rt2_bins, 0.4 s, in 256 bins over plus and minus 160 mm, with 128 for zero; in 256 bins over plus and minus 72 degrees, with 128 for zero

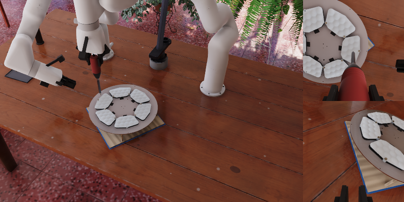R 440 -247 114, -41 72 -56, 72 63 28, 13. L 442 -77 307, 0 -1 -100, 26 -96 1, 36. Camera 1195 552 1015, -64 -32 -70, -44 90 0

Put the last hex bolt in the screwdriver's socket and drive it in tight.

0 122 63 121 131 85 160 228 156 194 120 128 128 128 255
